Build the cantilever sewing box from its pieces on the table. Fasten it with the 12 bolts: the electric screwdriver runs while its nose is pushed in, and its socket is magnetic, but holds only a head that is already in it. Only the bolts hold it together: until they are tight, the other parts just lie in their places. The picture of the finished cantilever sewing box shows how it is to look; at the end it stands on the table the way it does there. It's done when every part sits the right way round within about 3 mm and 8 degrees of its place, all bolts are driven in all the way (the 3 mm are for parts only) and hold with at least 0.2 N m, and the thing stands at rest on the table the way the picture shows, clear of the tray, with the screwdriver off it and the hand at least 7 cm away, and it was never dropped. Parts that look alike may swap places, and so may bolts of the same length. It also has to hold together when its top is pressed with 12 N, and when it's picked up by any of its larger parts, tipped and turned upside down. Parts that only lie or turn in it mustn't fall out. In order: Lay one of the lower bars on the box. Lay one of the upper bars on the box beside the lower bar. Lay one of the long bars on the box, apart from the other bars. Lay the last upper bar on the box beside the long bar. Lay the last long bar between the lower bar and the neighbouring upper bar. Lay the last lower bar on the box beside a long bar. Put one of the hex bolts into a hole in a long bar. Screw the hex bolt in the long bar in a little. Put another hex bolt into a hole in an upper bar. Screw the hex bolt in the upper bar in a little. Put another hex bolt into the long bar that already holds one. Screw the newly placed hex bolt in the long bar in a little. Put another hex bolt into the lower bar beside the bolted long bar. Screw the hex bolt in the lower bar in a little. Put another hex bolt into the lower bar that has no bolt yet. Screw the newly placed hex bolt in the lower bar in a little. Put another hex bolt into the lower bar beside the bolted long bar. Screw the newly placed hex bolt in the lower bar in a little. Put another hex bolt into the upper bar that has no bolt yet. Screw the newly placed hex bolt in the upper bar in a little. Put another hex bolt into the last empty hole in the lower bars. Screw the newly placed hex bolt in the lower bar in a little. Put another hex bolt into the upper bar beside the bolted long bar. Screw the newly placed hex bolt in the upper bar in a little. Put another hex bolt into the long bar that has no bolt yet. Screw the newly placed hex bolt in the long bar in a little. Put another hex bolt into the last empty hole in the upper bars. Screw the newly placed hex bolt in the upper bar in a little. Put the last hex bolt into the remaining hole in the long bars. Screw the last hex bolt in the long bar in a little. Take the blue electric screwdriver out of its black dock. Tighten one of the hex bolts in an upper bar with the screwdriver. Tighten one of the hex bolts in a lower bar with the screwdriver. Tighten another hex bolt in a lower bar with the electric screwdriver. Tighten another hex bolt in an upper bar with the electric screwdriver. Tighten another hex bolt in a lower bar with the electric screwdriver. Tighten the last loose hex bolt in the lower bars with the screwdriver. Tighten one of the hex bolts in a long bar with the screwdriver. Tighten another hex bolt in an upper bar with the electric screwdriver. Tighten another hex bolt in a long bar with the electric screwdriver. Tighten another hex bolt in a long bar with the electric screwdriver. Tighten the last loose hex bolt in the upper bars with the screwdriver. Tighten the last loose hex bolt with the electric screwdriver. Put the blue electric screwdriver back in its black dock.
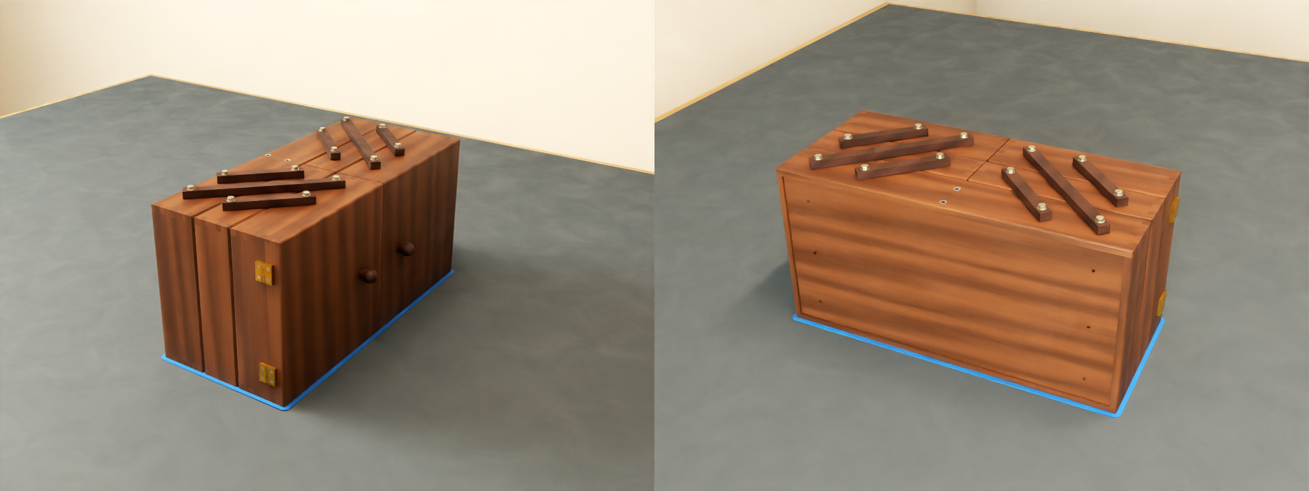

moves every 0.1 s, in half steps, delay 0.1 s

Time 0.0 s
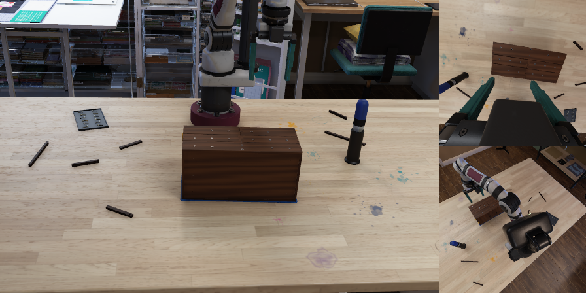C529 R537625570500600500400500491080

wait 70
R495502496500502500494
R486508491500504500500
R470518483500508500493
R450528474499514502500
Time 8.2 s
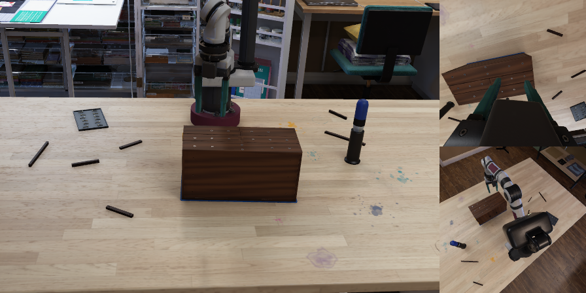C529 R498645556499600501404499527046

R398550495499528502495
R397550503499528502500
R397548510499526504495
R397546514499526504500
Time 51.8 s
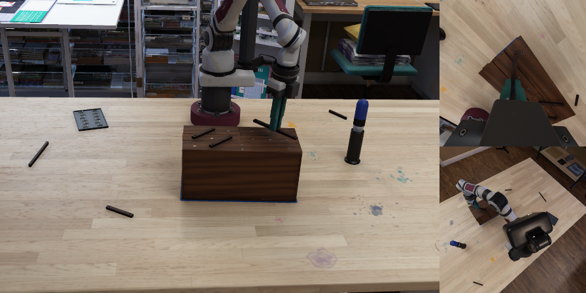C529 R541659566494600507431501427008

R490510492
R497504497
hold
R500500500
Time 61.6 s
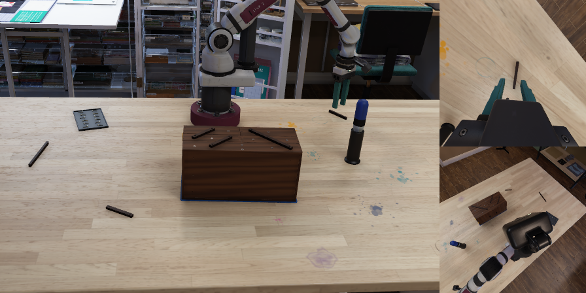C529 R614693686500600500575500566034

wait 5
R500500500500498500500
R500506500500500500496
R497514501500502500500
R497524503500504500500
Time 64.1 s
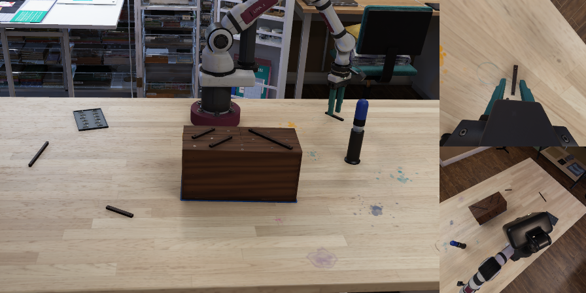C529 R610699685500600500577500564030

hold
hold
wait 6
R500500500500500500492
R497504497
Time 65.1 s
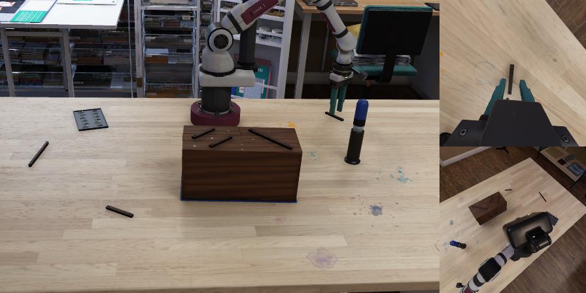C529 R612699686500600500577500564030

R496508494
R498514495
R497516497
R499514497
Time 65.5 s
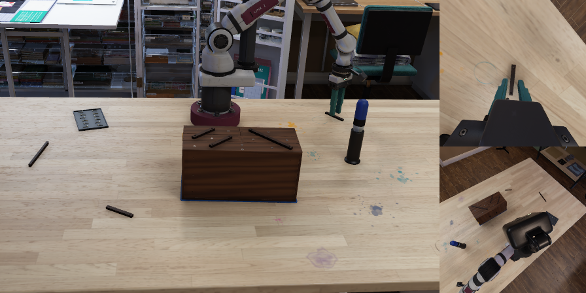C529 R611701685500600500577500564022

R500508500
hold
R500502500
R500502500500500500478
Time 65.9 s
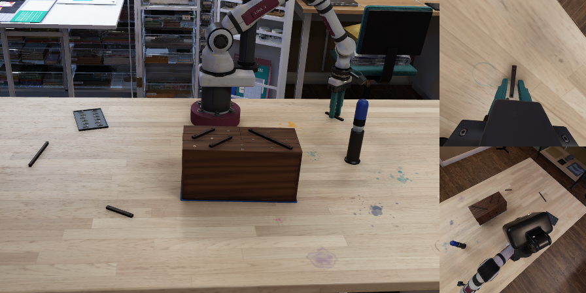C529 R611702685500600500577500564022

R500500500
hold
hold
hold
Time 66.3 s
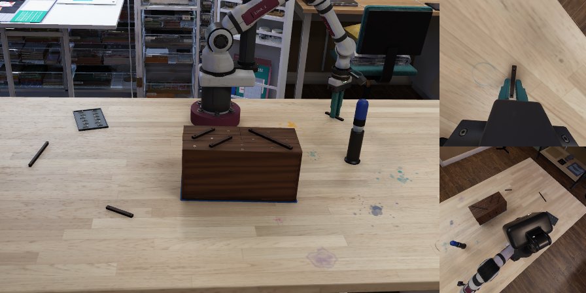C529 R611703685500600500577500564008

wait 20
R500496500
R501490498
R500482489500506500500
R499472474500516500500
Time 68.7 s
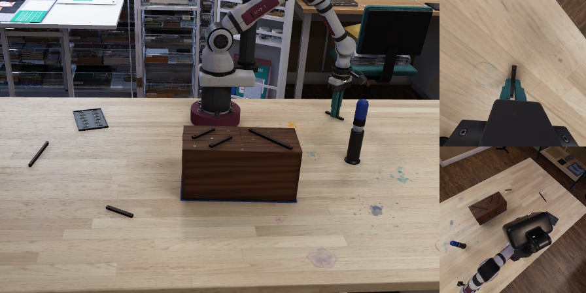C529 R611701684500600500577500564008

R495464454500530500500
R493460432499542502500
R488458415499552502500
R481458404497560501500
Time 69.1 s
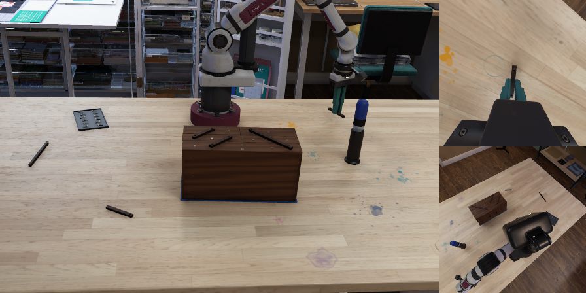C529 R610693673500600501590499543008

R478458401497564501500
R479458399497566501500
R477456398497566501500
R475456398497566503500
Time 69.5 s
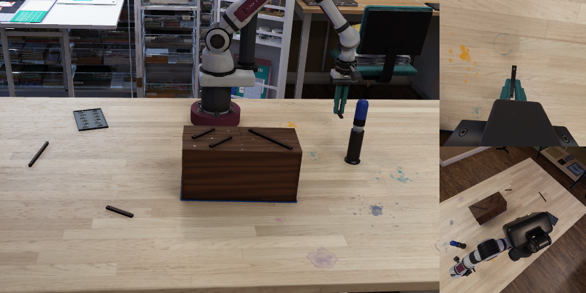C529 R606685655501600501600499503008

R472458401499566504500
R467460403499566502500
R462460404497564501500
R458462402497564503500
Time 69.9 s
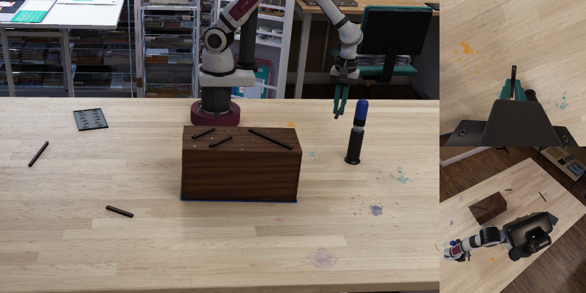C529 R600676634500600501590500457008

R456462404497566503500
R452460408497566501500
R447460411497566501500
R440462413499566502500
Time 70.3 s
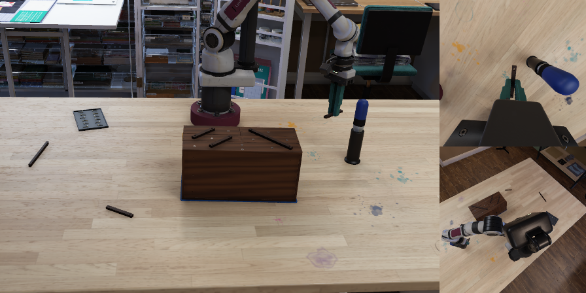C529 R591668615501600500560500420008

R437466414499566502500
R435468413499566502500
R434470417499566504500
R430472424499566504500
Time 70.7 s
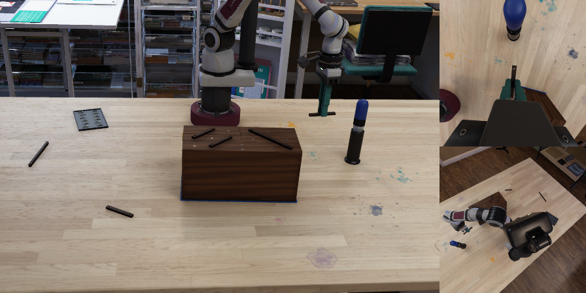C529 R578660597501600501516500401008

R424474428497566501500
R419476431497566501500
R418486437499564502500
R423502443499560502500
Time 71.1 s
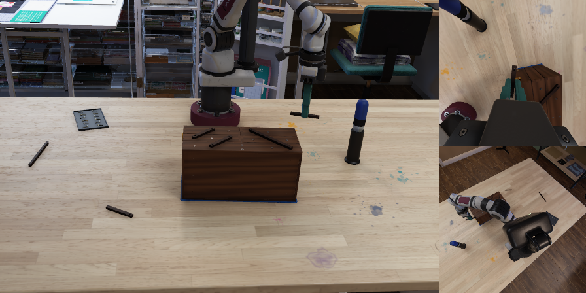C529 R560654580501600500463500407008

R432516452499552502500
R447524464499540502500
R466526477499526502500
R481524487
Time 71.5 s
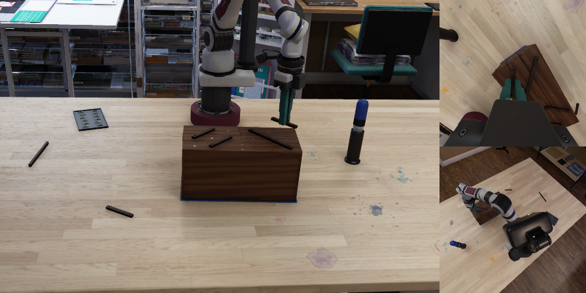C529 R547657571501600500434501425008

R493514495497504501500
hold
R500500500500500500500
hold
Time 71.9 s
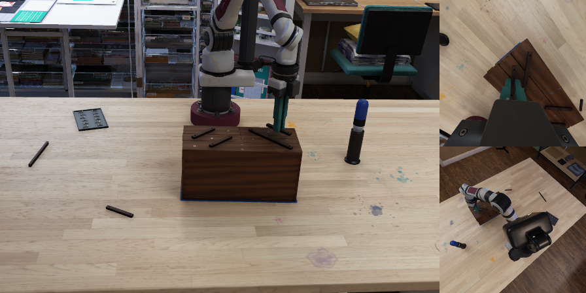C529 R546660570500600499431499427008

hold
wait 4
R500502500
R500506500
R500510500
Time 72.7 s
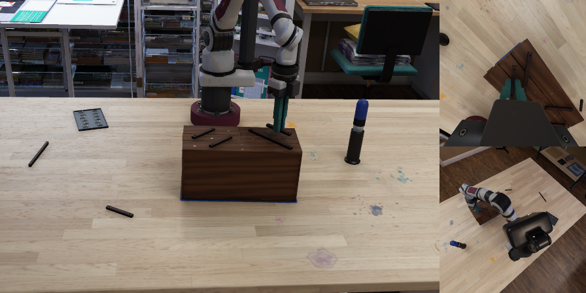C529 R546661570500600500431500427008

R498514499
R497514501
R499512502
R500510500
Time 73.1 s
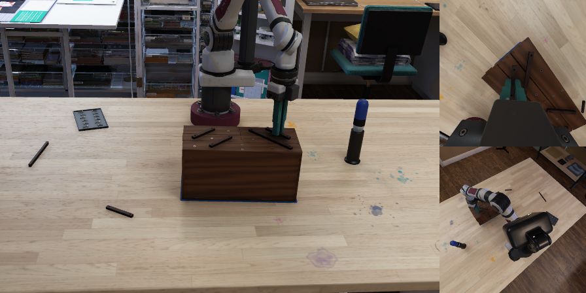C529 R546663570500600500431500427008

hold
R500502500500500500515
R500502500500500500510
hold
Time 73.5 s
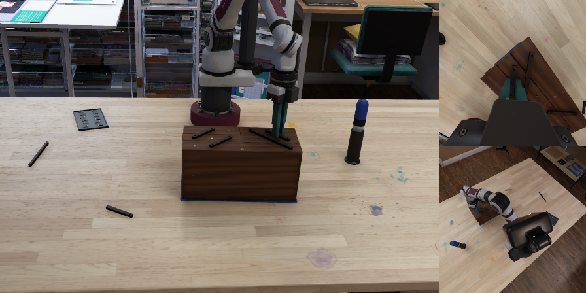C529 R546664570500600500431500427018

R500500500
hold
hold
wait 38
R498496499500502500500
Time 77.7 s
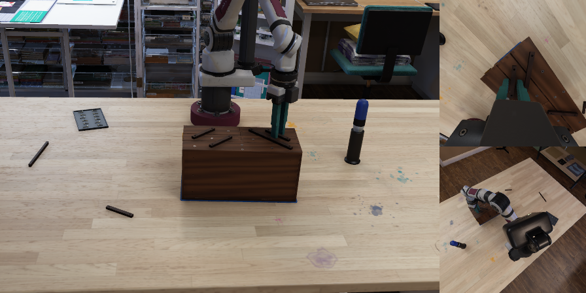C529 R546664570500600500431500427018

R497492497
R491484490500508500505
R479476482500520500500
R461470471501534498503
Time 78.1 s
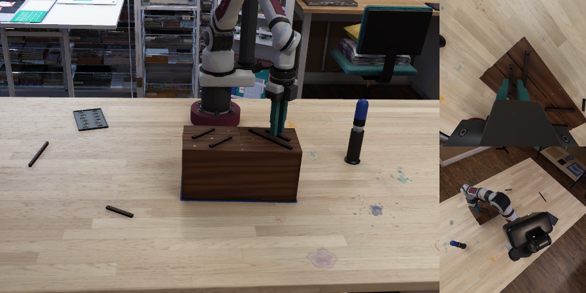C529 R543661568500600500426500433018

R446466462501546498500
R433470455499556497505
R424476452499560497500
R418482451501564498503
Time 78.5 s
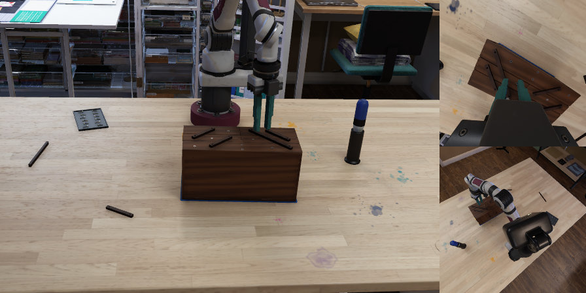C529 R530655559503600499406502466023

R412488456500564500500
R410492459500564500500
R408496465499564497500
R406502471499564497503
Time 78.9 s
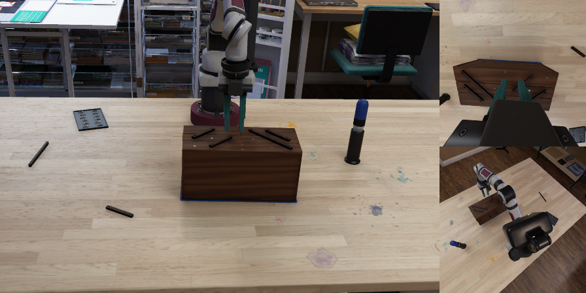C529 R511653550504600499401504513024

R403506474500564500500
R399510479500564500500
R399512485499564497500
R398518489499564497503
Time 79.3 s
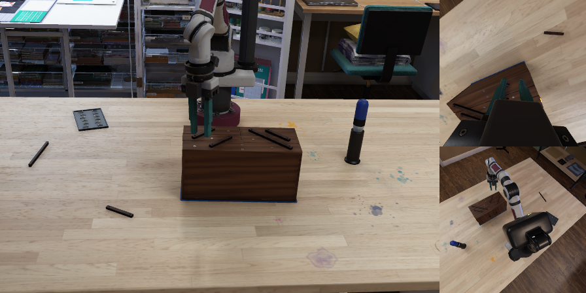C529 R490654545505600497418506556027

R396522493501564498500
R394526498501562498500
R394528505499562497500
R395530509499562497503
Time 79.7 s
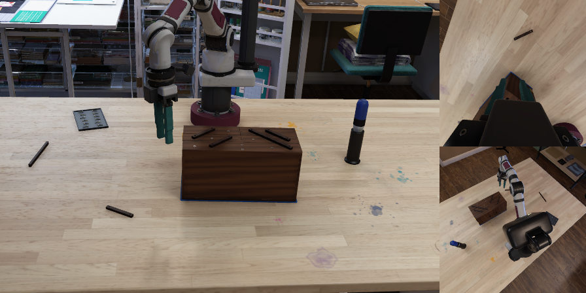C529 R468659545506600494452508587030

R395530514501562498500
R398532519501562498500
R400534524499562497500
R403534529499560497500
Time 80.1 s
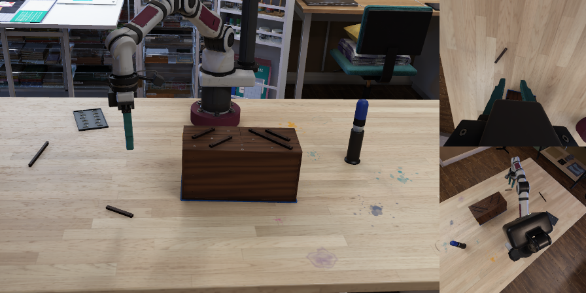C529 R446666548506599492496508600033

R406536532499558497500
R408536537501558498500
R407534541501558498500
R407534545499558497500
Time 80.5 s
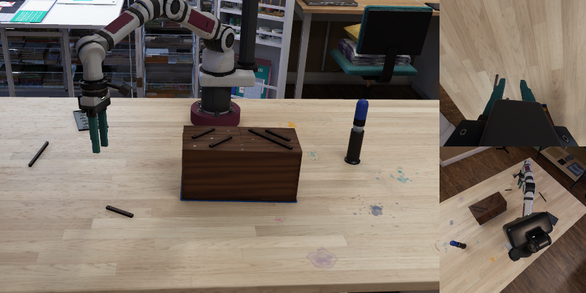C529 R426673556505599490539508592033

R408534550499558497500
R408532554499558497500
R411532558499558496500
R415532561499558496500
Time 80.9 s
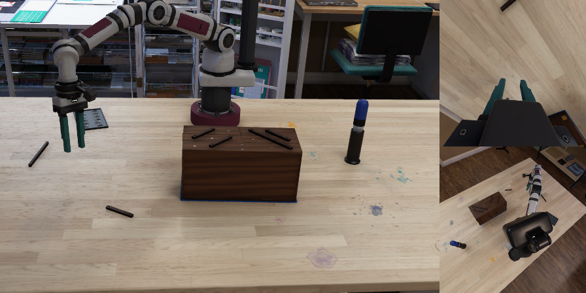C529 R407680567504599487574506567033

R416530563499558497500
R418526568499556497500
R423526572499556496500
R427528574499556496500
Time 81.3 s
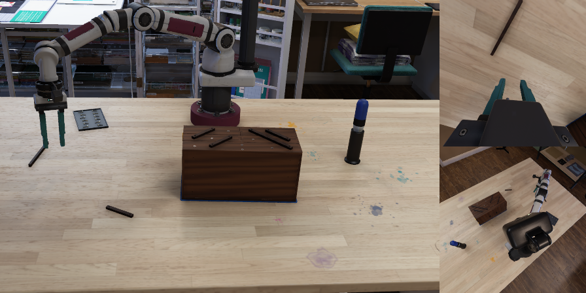C529 R391685580502599485593504536033

R431526573499554497500
R442524566499546497500
R458524551499534497500
R473522533498522499500
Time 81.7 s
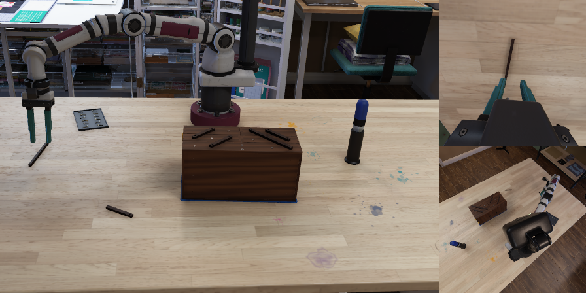C529 R378690595500599484600500500033

R486514516500512500500
R495508507
hold
hold
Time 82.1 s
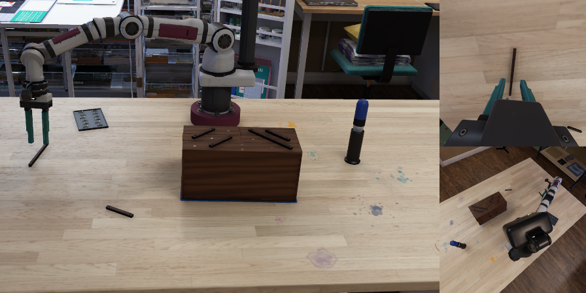C529 R375693598499599483600500492033

hold
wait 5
R500500500500502500497
R501508496
R505516493
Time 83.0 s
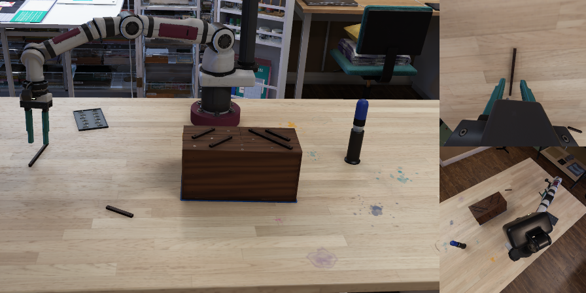C529 R375693598498599483600500491030

R506524489
R505530485
R505530487
R506520494
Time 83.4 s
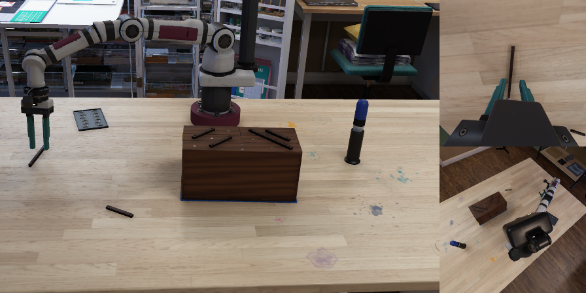C529 R377699595499599484600500491030

R509510499
R513502500
R515498499
R518496498
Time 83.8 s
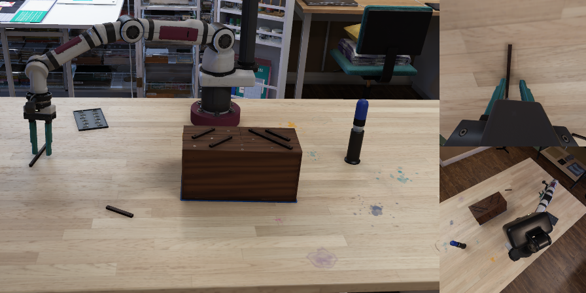C529 R378701595498599483600500491030

R520496499
R520496499
R511494500500500500500
R502494501
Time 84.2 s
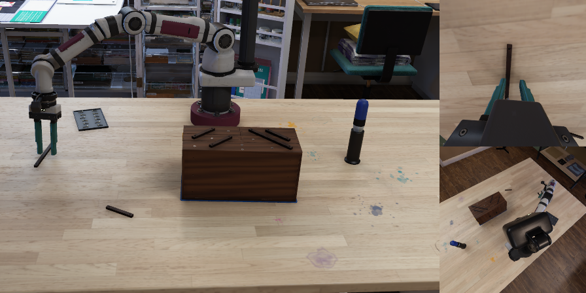C529 R382700595498599483600500491030

R492496506
R481496510
R479496512
R484496509
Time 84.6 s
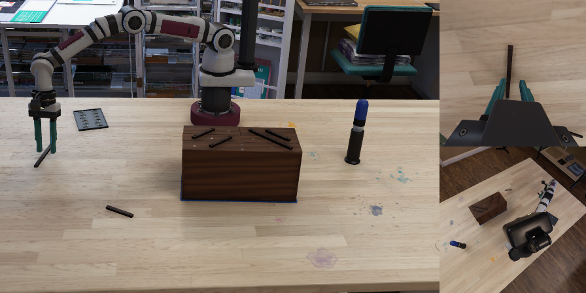C529 R380699596498599483600500491030

R492498506
hold
hold
hold
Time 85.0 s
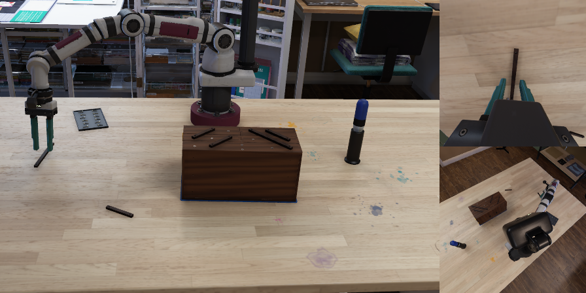C529 R378698597498599483600500491030

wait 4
R500502500502500501492
R500504500506500500500
R502510501511498500500
R502516501513498498500
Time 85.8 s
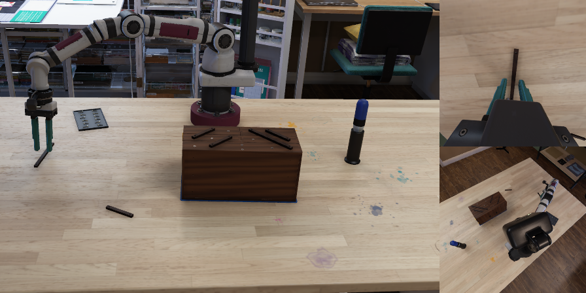C529 R378699597498599486600501492022

R499516502509500499500
R500514500504500499500
R500510500
hold
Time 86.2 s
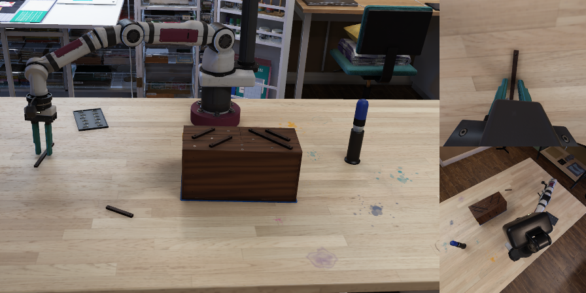C529 R379702597499600492600500492022

hold
hold
R500500500500500500478
hold
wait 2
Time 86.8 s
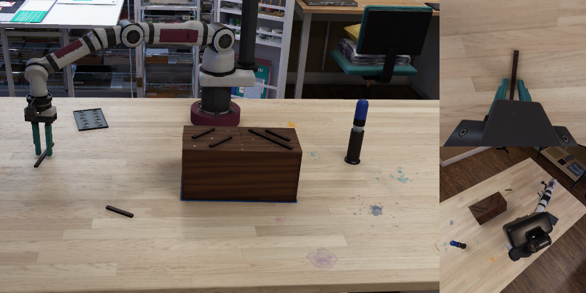C529 R379702597499600492600500492010

hold
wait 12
R501496498
R501488496
R508478488500494500500
